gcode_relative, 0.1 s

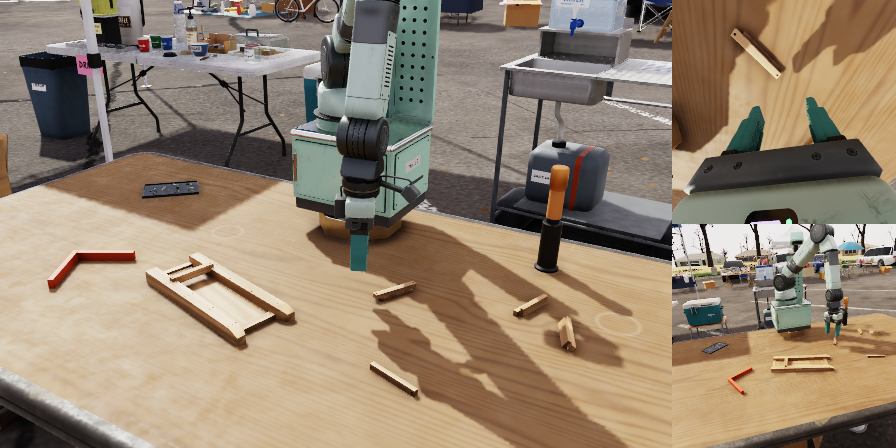R 317 174 96, 1 -1 -100, 90 43 0, 60. Camera 1232 675 616, -78 -47 -40, -52 86 0

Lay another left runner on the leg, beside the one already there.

G91 G1 X-11.3 Y9.3 Z-1.3 A0.0 B0.0 C6.1 S59.8
